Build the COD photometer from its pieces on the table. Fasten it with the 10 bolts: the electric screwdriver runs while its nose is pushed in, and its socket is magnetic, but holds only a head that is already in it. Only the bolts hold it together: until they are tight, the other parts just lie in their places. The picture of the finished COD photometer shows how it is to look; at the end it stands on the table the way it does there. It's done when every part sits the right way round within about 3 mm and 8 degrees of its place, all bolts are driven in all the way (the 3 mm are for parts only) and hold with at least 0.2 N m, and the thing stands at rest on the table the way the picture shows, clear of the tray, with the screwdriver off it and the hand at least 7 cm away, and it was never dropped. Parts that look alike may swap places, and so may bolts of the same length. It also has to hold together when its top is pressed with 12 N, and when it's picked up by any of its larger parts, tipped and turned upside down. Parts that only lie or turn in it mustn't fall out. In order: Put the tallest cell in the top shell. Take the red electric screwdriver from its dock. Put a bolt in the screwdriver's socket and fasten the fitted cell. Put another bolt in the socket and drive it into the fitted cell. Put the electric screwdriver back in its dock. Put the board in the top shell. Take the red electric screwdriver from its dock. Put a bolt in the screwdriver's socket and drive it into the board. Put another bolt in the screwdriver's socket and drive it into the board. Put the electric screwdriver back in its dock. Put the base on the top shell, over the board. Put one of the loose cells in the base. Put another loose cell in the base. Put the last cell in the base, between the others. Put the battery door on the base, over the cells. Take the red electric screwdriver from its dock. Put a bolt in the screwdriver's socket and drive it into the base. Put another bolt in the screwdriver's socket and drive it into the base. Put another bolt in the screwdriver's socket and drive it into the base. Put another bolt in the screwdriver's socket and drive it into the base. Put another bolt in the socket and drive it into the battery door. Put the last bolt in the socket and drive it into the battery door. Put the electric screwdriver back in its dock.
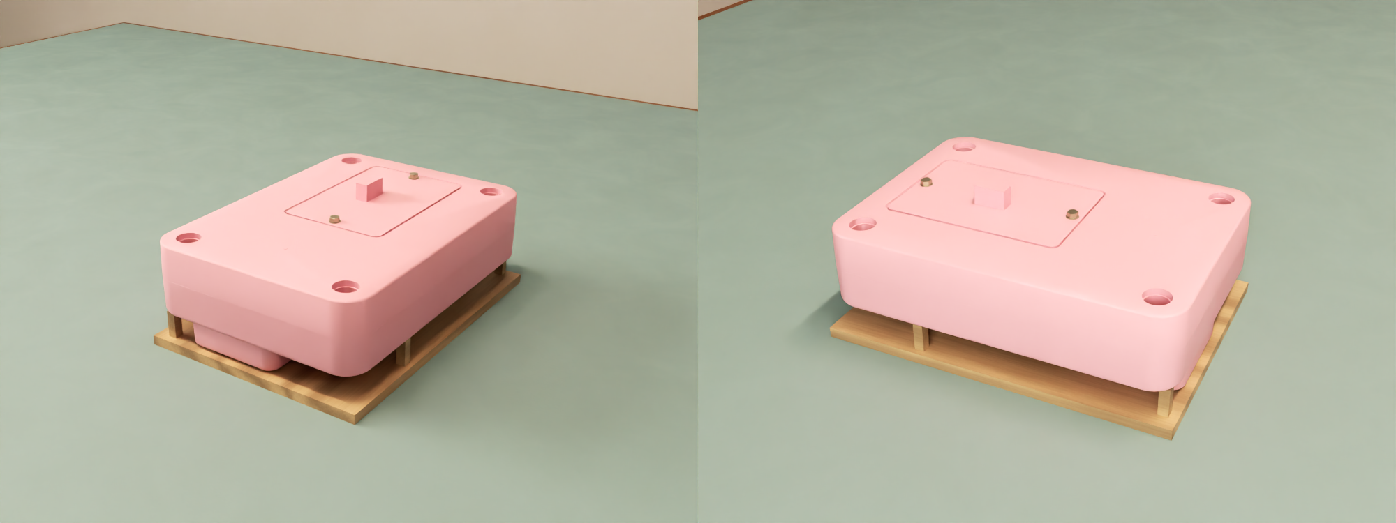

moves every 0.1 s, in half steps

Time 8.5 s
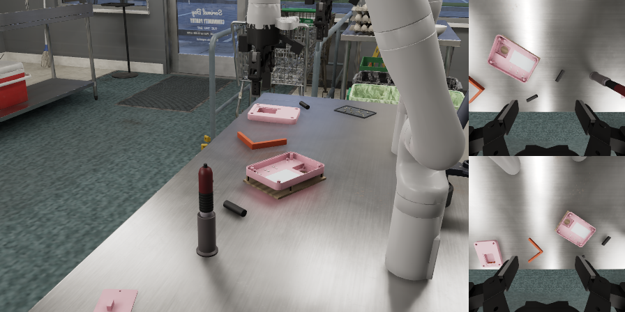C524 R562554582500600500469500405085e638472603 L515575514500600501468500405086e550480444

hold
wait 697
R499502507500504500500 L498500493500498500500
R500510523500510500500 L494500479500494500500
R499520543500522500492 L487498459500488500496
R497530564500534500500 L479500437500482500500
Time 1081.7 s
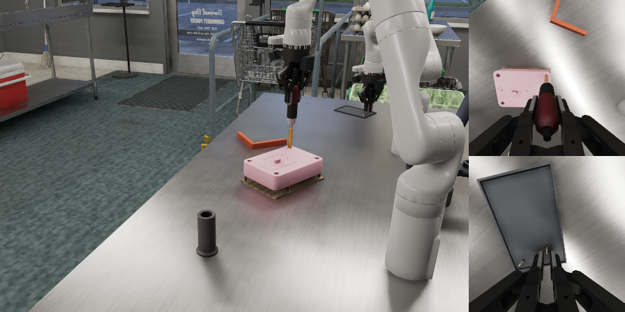C524 R640644705500600501583499556010e633495666 L542595569499600502575500566029e571489498

R499510502 L500502500
R498510499
R498506499 L499502502
R500502500
L500502500
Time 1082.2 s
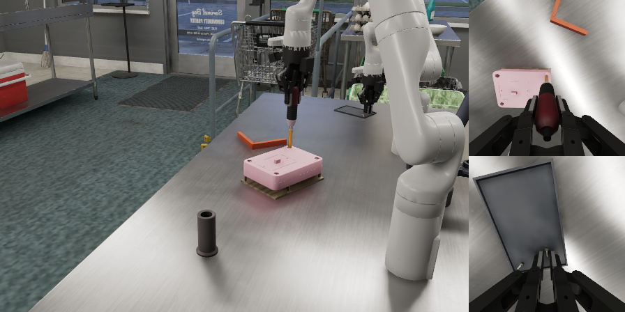C524 R640645705500600501583499556010e633496667 L542595569499600502575500566029e571489499

hold
hold
R500502500500500500490
hold
hold
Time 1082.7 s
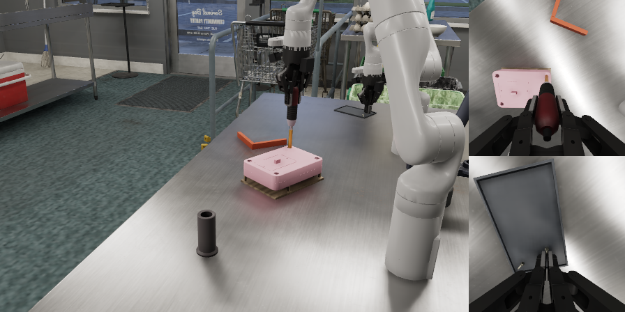C524 R640645705500600501583499556002e634496667 L542595569499600502575500566029e571489498

hold
hold
hold
hold
hold
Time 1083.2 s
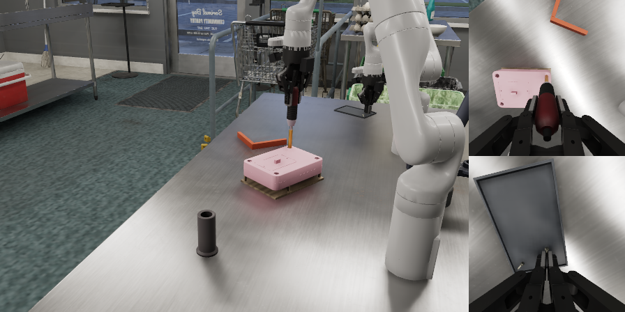C524 R640645705500600501583499556001e634496667 L542595569499600502575500566029e571489498

hold
hold
hold
hold
hold
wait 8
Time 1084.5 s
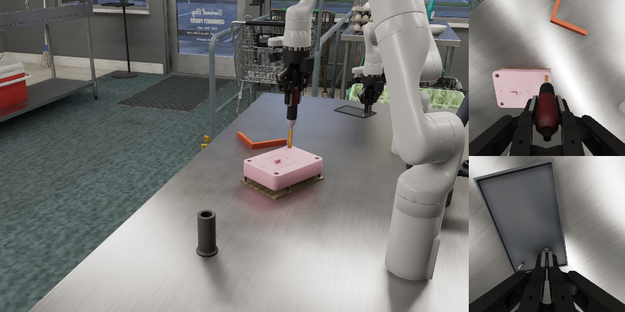C524 R640645705500600501583499556001e634496667 L542595569499600502575500566029e571489498

hold
hold
hold
hold
hold
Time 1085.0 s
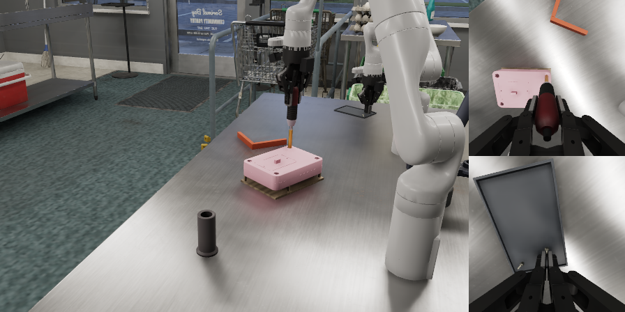C524 R640645705500600501583499556001e634496667 L542595569499600502575500566029e571489498

hold
hold
hold
hold
hold
hold
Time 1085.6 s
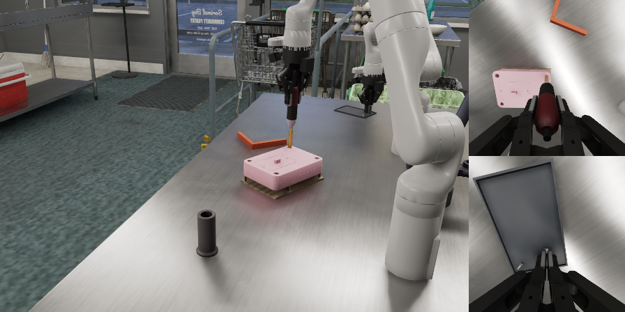C524 R640645705500600501583499556001e634496667 L542595569499600502575500566029e571489498

hold
hold
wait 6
R500502500
hold
hold
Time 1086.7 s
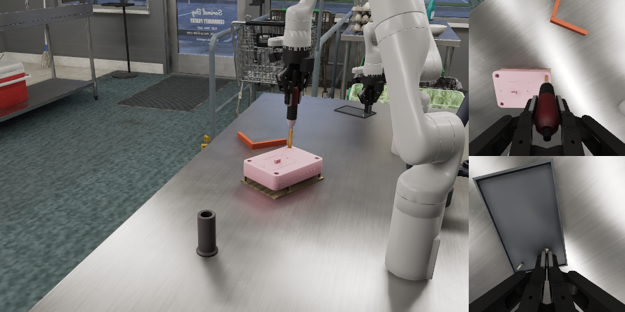C524 R640645705500600501583499556001e634496667 L542595569499600502575500566029e571489498

hold
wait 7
R500488500
R498472499
R482462491498492499500
R463470475494480498500
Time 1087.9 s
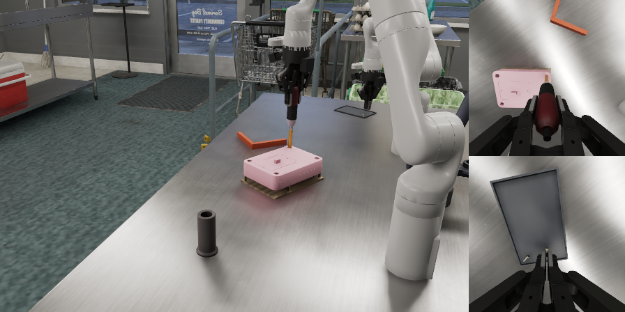C524 R637640704501600500581500559001e633493663 L542595569499600502575500566029e571489498

R440480459488468496500
R423488448487460494500
R414490441484454495500
R414492438483452496500
R415490439484452497500
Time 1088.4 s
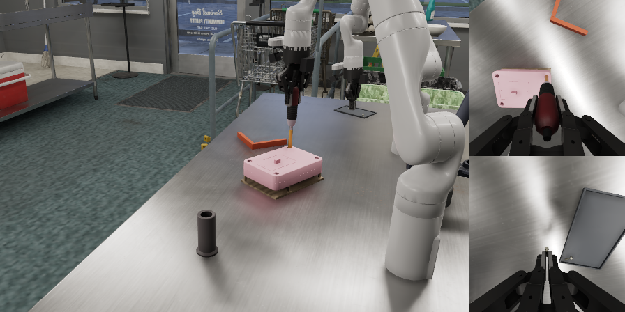C524 R620637691506599490556505583001e622491657 L542595569499600502575500566029e571489499

R415490436483452499500
R416490435482454501500
R416490435479454501500
R416490435479454501500
R418490433479454504500
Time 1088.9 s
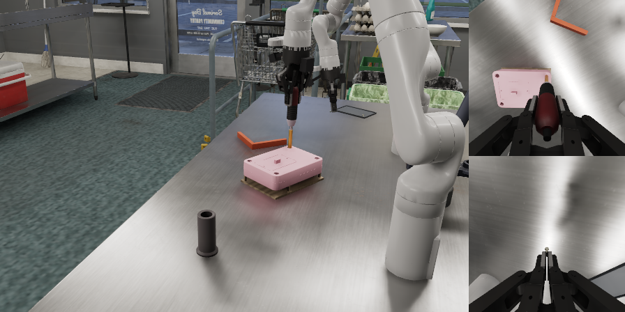C524 R595634673514596477512522597001e611492654 L542595569499600502575500566029e571489498

R420492433478454505500e460516499
R422490432477454507500
R423490427477456507500
R422490424475456508500
R424490423475456508500
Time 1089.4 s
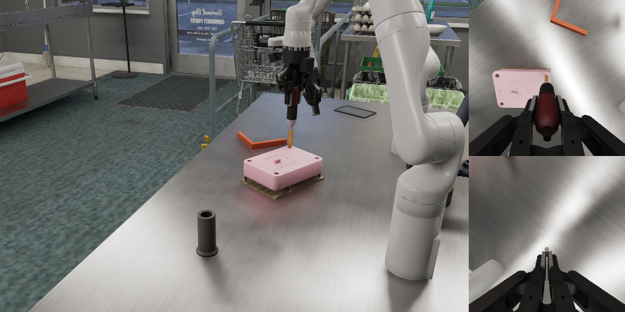C524 R574631654521591465471540587001e601497654 L542595569499600502575500566029e571489498

R426488422474456510500
R429490419473458511500
R432490419472458513500
R436488417473458514500
R437488416473460514500
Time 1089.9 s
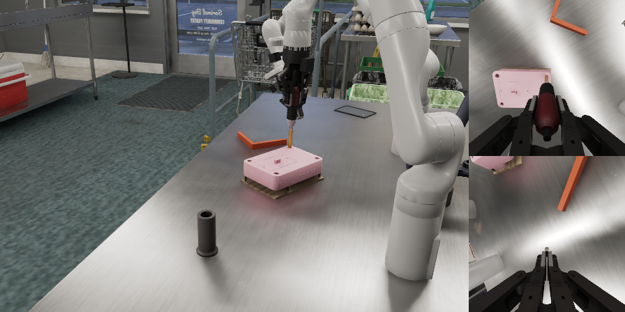C524 R556628632528584454437552557001e590505656 L542595569499600502575500566029e571489498

R438490414470460515500 L500500500
R440490413469462516500 L500502500
R444490411471462517500 L500504500
R445488409469464519500 L500504500
R449488407469464519500 L500504500
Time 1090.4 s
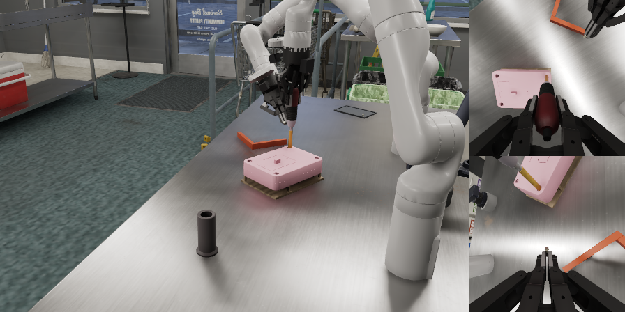C524 R541625609534575443415551517001e578516656 L542596569499600502575500566029e571489499

R450490409469466519500
R450490406468466520500 L500506500
R452490407467468522500
R453490405468468523500 L500510500
R456488405468470523500 L500512500
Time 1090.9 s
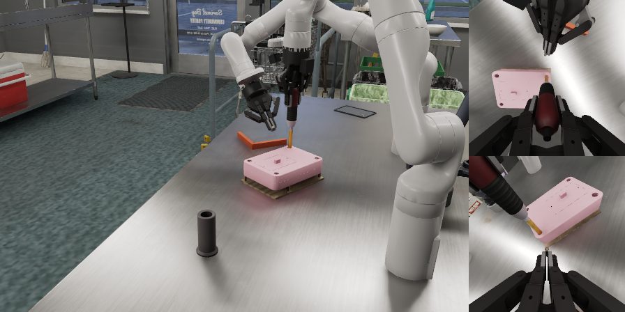C524 R528622584539565434408532476001e565530653 L542596569499600502575500566029e571489499

R454488404468470523500 L500514500
R456490405467472525500 L500514500
R457492404467474525500
R459494408468476523500
R476508424477484515500
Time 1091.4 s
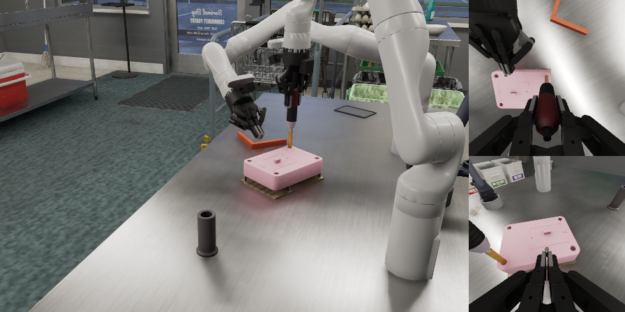C524 R518619561543555428413504451001e552546643 L542597569499600502575500566029e571489499

R498530445488492508500 L500512500
R512542463
R516540474
R510528485 L501512498
R505520494
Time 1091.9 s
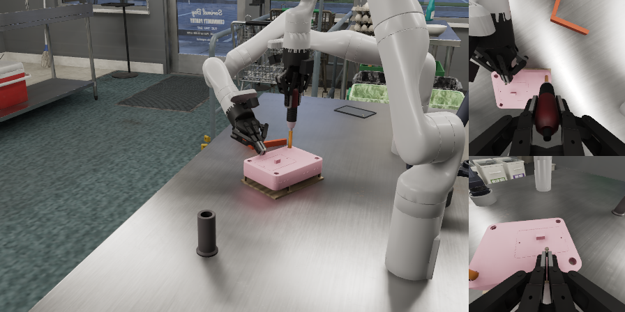C524 R519628551544552427415498448001e549553640 L542597569499600502575500566029e571489499

R500512500
R502510501 L500512500
hold
hold
hold
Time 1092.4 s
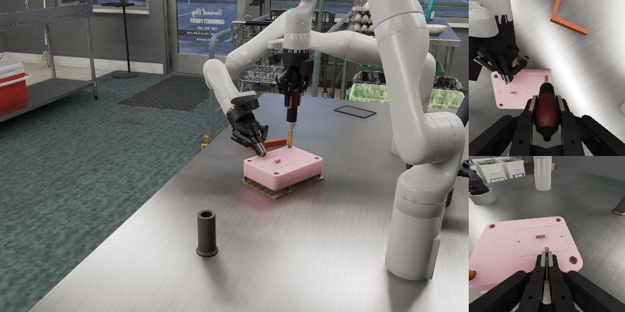C524 R519629551544552427415498448001e549553641 L542597569499600502575500566029e571489499

hold
hold
hold
hold
hold
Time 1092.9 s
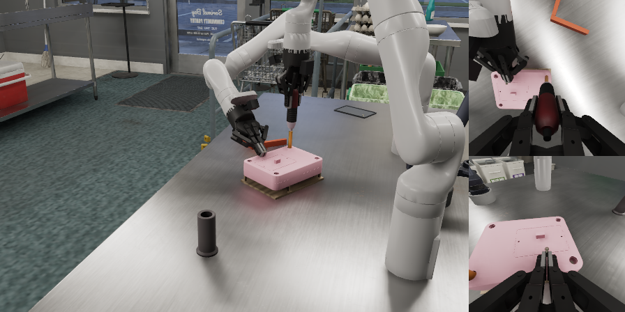C524 R519629551544552427415498448001e549553641 L542597569499600502575500566029e571489499

hold
hold
hold
hold
hold
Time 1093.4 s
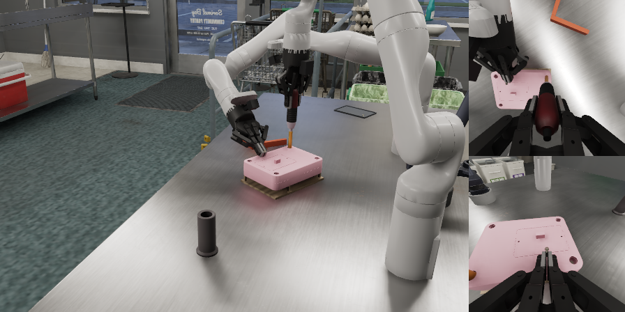C524 R519629551544552427415498448001e549553641 L542597569499600502575500566029e570490499

hold
hold
L500512500
hold
hold
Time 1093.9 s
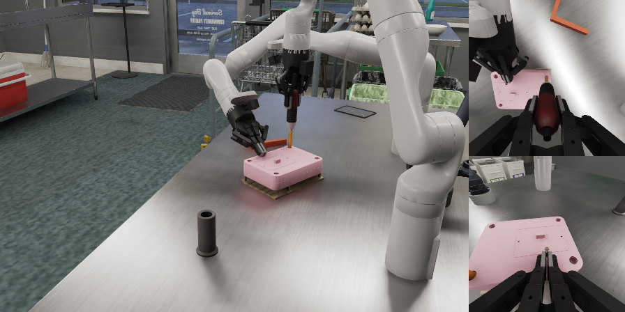C524 R519629551544552427415498448001e549553641 L542598569499600502575500566029e570490500

L501512498
hold
L500514500
hold
L501514498
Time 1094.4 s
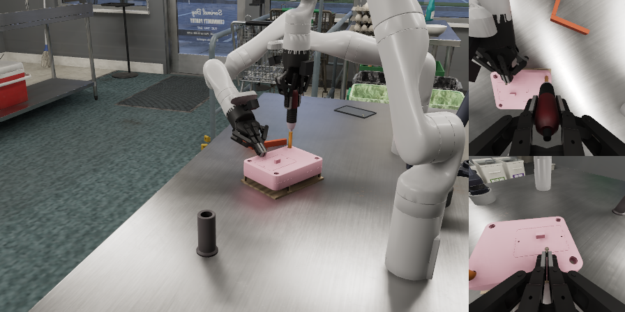C524 R519629551544552427415498448001e549553641 L542598569499600502575500566029e570490500

hold
hold
L500514500
hold
hold
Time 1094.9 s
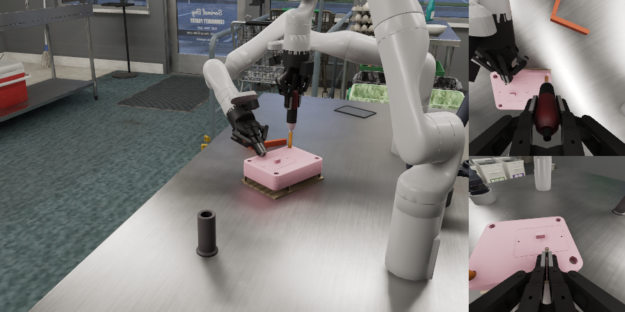C524 R519629551544552427415498448001e549553641 L542598569499600502575500566029e571489499

hold
hold
hold
hold
hold
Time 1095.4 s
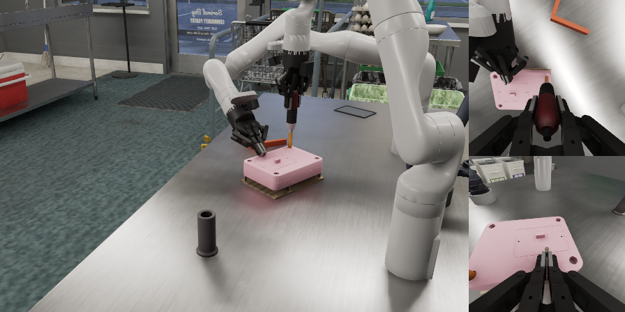C524 R519629551544552427415498448001e549553641 L542598569499600502575500566029e570490500

hold
hold
hold
hold
hold
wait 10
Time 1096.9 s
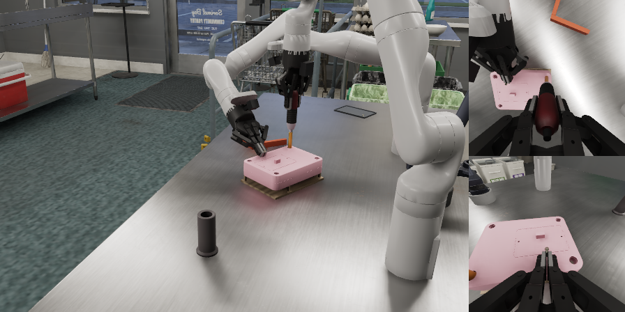C524 R519629551544552427415498448001e549553641 L542598569499600502575500566029e570490500

hold
L501502498
L501490498
L501480498
L500472500
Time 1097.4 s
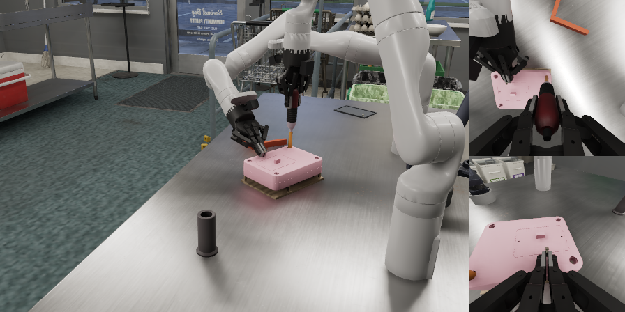C524 R519629551544552427415498448001e549553641 L542597569498600502575500566029e571489499

L500472500
hold
hold
hold
hold
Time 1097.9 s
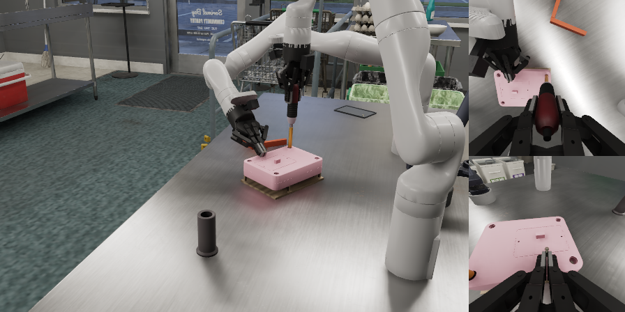C524 R519629551544552427415498448001e549553641 L542594569499600502575499566029e571488498

hold
hold
hold
hold
hold
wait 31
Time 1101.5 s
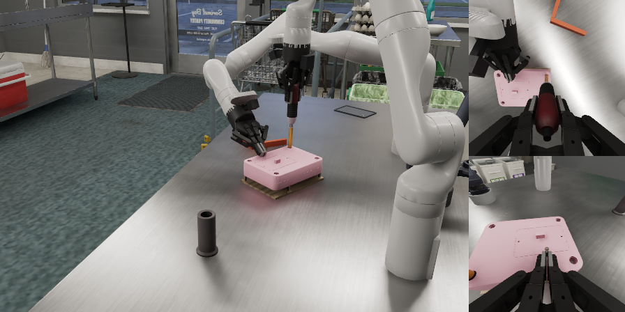C524 R519629551544552427415498448001e549553641 L542594569499600502575500566029e571488498

hold
hold
hold
hold
hold
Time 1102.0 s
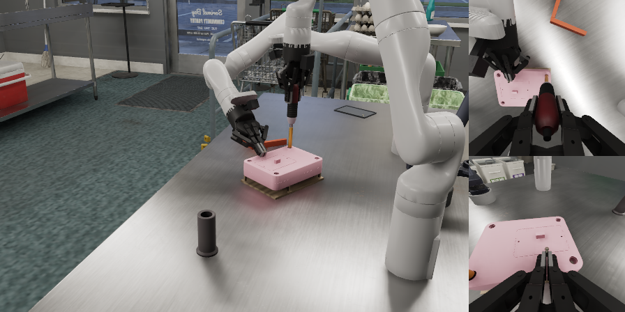C524 R519629551544552427415498448001e549553641 L542594569499600502575500566029e571488498

hold
hold
hold
hold
hold
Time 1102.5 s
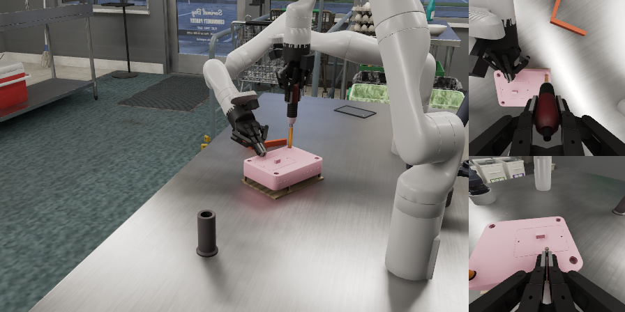C524 R519629551544552427415498448001e549553641 L542594569499600502575500566029e571488498

hold
hold
hold
hold
hold
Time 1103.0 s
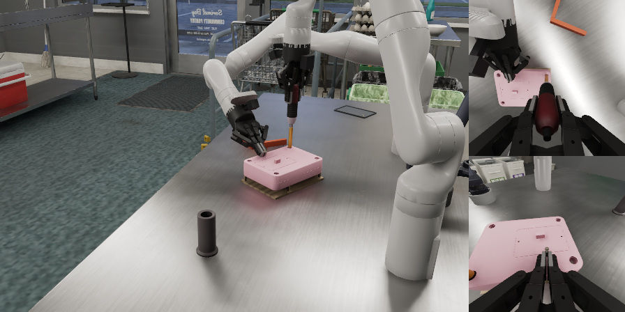C524 R519629551544552427415498448001e549553641 L542594569499600502575500566029e571488498

hold
hold
hold
hold
hold
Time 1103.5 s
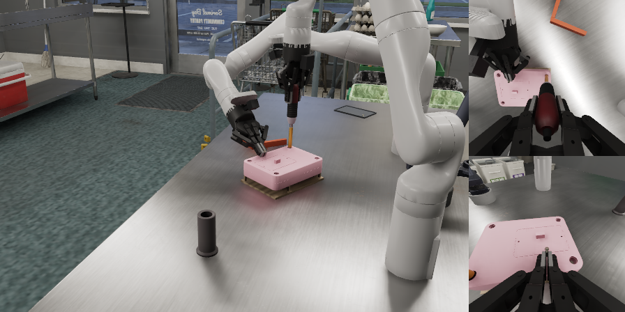C524 R519629551544552427415498448001e549553641 L542594569499600502575500566029e571488498

hold
hold
hold
hold
hold
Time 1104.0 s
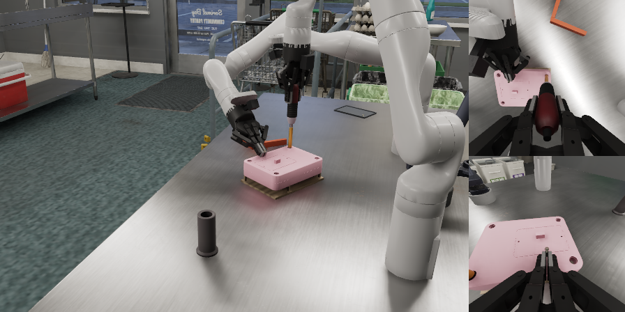C524 R519629551544552427415498448001e549553641 L542594569499600502575500566029e571488498

hold
hold
hold
hold
hold
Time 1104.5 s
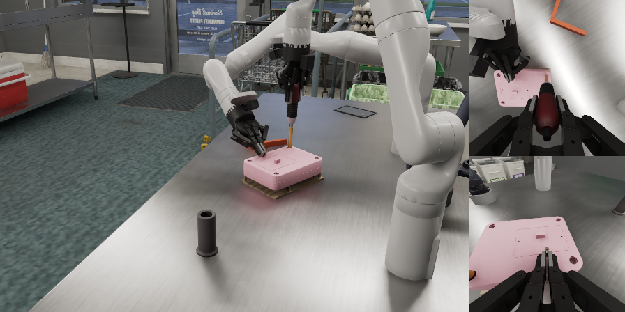C524 R519629551544552427415498448001e549553641 L542594569499600502575500566029e571488498

hold
hold
hold
hold
hold
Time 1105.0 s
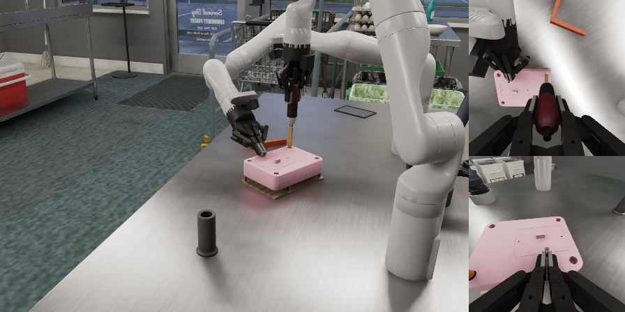C524 R519629551544552427415498448001e549553641 L542594569499600502575500566029e571488498

hold
hold
hold
hold
hold
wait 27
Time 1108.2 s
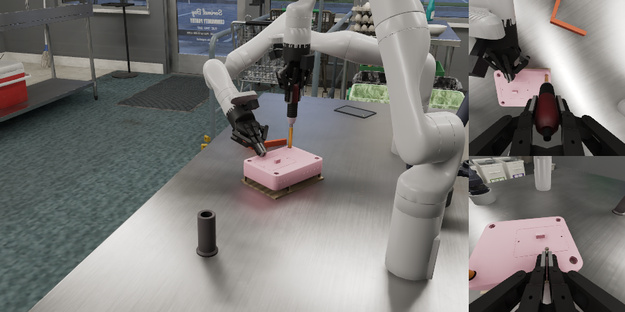C524 R519629551544552427415498448001e549553641 L542594569499600502575500566029e571488498

hold
hold
hold
hold
hold
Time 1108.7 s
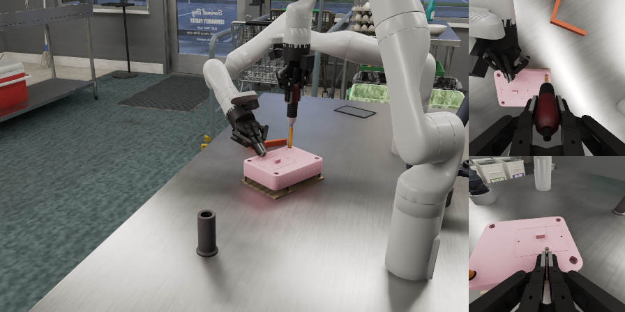C524 R519629551544552427415498448001e549553641 L542594569499600502575500566029e571488498

hold
hold
hold
hold
hold
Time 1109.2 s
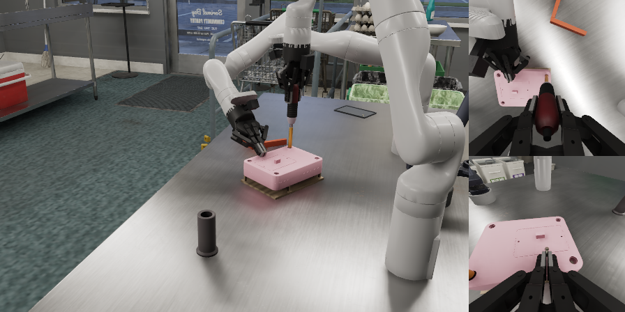C524 R519629551544552427415498448001e549553641 L542594569499600502575500566029e571488498

hold
hold
hold
hold
hold
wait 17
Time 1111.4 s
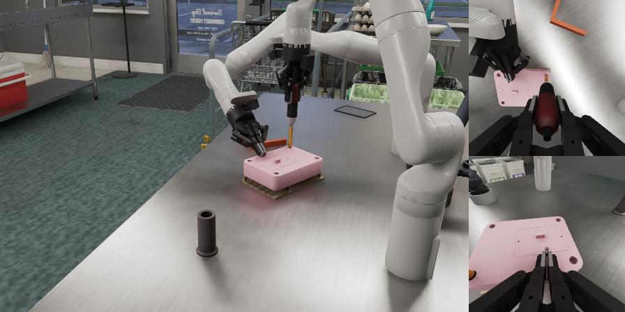C524 R519629551544552427415498448001e549553641 L542594569499600502575500566029e571488498

hold
hold
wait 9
R500504503 L500496500
R497492510 L500484500
R495478522502502501500 L500472500
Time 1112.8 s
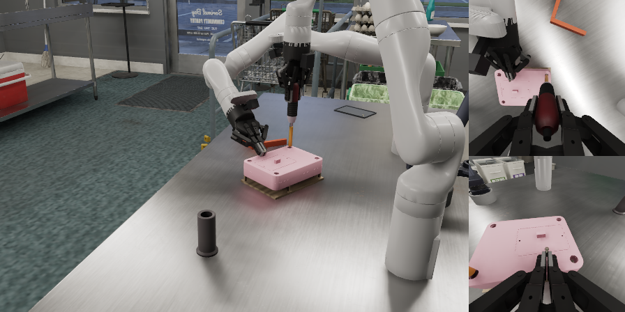C524 R519628552544552427415499448001e549553641 L542592569499600502575500566029e571488498

R496462540502510501500 L499466502
R508462558504518501500 L499468502
R516476579506526502500 L500466500
R520488593506532502500 L498466499
R521504602506534502500 L491476495510500500500
